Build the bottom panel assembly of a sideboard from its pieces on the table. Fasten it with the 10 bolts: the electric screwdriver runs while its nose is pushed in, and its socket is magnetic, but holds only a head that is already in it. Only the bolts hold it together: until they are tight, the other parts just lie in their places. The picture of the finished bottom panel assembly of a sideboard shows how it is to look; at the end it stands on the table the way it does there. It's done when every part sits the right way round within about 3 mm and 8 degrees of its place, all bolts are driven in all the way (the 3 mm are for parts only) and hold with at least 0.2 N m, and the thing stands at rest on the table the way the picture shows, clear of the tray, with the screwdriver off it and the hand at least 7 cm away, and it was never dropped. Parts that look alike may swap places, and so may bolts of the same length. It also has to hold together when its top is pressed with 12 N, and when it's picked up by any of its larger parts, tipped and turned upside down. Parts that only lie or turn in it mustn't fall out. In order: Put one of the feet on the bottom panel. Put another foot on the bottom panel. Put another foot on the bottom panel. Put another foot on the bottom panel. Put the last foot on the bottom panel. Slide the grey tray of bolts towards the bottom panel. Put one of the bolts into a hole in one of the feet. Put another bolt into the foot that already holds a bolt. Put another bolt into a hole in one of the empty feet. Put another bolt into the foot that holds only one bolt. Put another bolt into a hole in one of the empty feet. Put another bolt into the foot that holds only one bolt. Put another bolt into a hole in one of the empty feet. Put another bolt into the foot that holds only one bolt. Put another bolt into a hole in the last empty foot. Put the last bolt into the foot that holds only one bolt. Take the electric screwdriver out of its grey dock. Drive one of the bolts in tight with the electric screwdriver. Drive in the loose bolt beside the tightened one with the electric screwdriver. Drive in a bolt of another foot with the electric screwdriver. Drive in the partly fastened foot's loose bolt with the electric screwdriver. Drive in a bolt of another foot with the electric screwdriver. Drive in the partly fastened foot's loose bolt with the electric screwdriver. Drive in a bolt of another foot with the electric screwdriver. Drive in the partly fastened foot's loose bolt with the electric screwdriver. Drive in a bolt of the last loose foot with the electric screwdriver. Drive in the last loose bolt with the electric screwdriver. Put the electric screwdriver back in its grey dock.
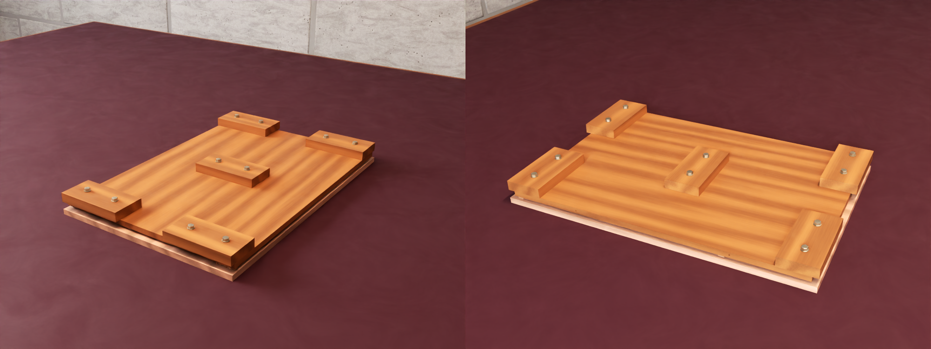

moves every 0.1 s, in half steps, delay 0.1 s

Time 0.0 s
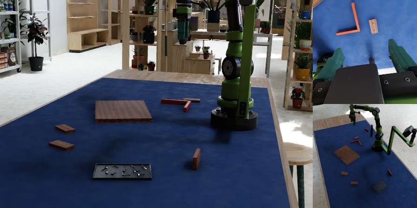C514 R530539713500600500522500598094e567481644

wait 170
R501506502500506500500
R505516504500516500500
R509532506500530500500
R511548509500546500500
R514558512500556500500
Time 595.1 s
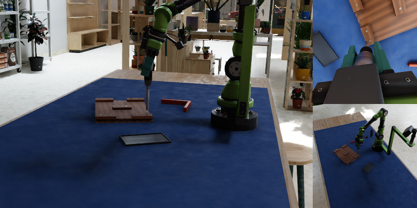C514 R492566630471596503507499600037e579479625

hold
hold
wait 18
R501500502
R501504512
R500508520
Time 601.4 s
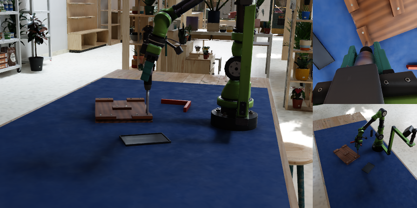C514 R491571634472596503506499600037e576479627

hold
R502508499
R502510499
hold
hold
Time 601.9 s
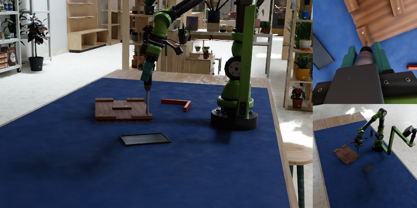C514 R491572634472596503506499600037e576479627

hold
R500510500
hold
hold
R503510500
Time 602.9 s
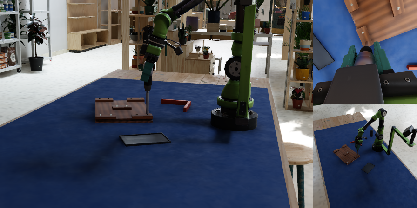C514 R491572634472596502506499600037e575479627

R502510499
hold
hold
hold
R500510500
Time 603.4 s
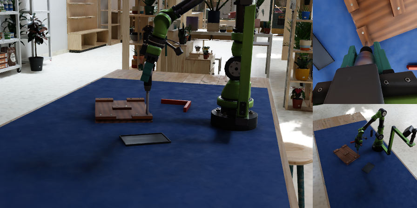C514 R491572634472596503506499600037e575479627

hold
hold
R503510500
hold
hold
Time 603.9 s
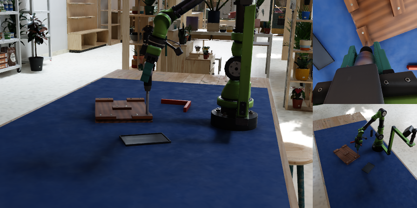C514 R491572634471596502506499600037e575479627

R500510500
hold
hold
R502510499
hold
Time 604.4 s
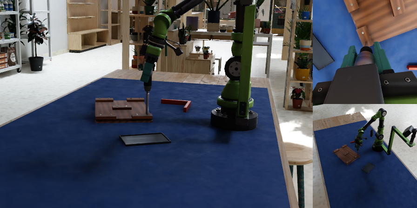C514 R491572634472596502506499600037e575479627

hold
hold
R500510500
hold
hold
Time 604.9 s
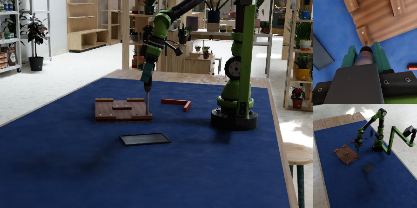C514 R491573634472596503506499600037e575479627

R503510500
hold
hold
R500510500
hold
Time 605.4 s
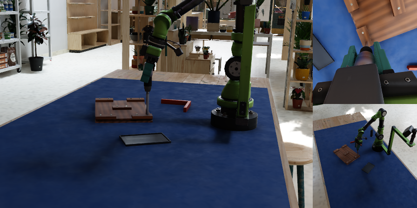C514 R491573634472596502506499600037e575479627

hold
R502510499
hold
hold
hold
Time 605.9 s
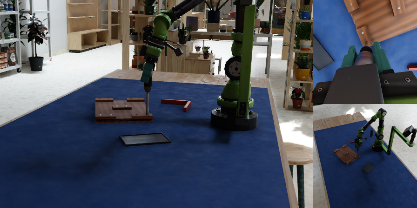C514 R491573634472596503506499600037e575479627

hold
R500510500
hold
R503510500
hold
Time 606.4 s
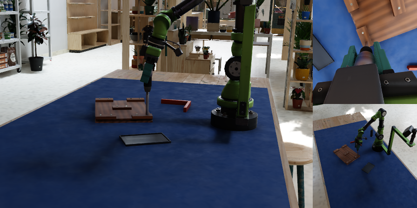C514 R491573634472596502506499600037e575479627

hold
hold
hold
hold
hold
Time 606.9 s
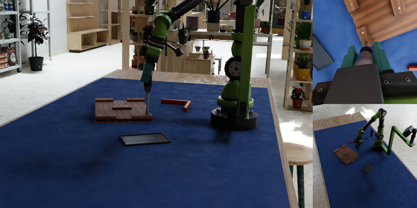C514 R491573634471596502506499600037e575479627

hold
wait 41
R500502500
R502496499503500500500
R501498487513500498500
R499504471525500497500
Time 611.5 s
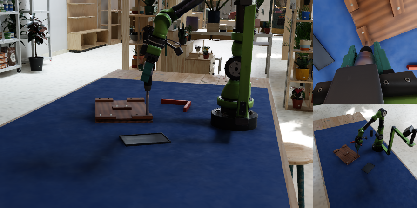C514 R491572632472596507506495600037e576479626

R499506464530500498500
R499508464530500498500
R497510465529498496500
R497512465529498496500
R497514468529500496500
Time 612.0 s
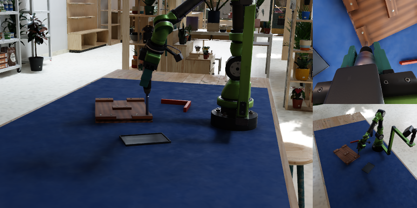C514 R491574623473590536506465593037e567480626

R496514471528500497500e439510490
R499502481516500498500
R498486494
R496474505496500501500
R494472512491500501500
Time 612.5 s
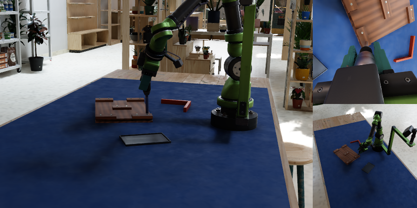C514 R490572619474585546506454589037e562480625

R490474524483500500500
R484476533474498501500
R481482538468498503500
R482486540465500503500
R482492540465500503500
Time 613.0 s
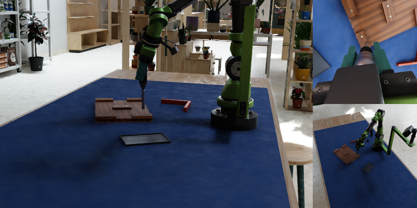C514 R486567627473593526505475597037e569479626

R482498540468498503500
R486500532475498503500
R491498521484500502500
R495498511493500500500
hold
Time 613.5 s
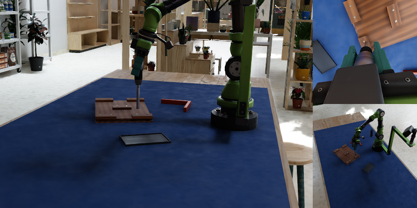C514 R482567635472596502505499600037e569479628

hold
hold
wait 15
R499502496
R496506488
R497510485
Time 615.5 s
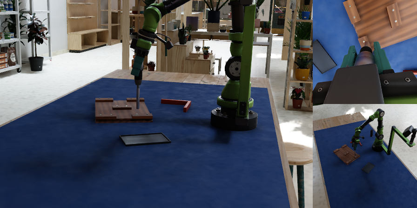C514 R482567634472596503505499600037e569479628

R497510490
R498510494
R500510497
R502508499
R500506500
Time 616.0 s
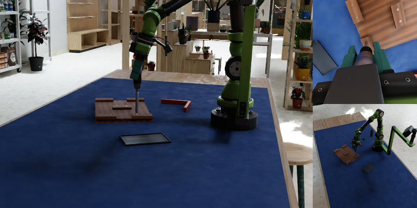C514 R482571632472596503505499600037e567480629

R500506500
R500506500
R500506500
R500508500
R500512500
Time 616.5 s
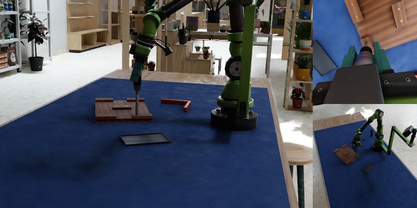C514 R482572632472596503505499600037e566480629

R500512500
R500512500
R500510500498502501500
R502510499
hold
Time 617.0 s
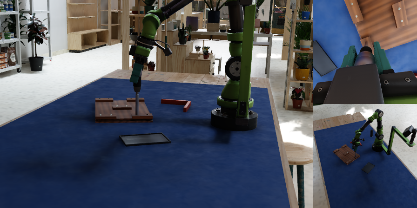C514 R482573632472596503504499600037e566480629

hold
hold
hold
hold
hold
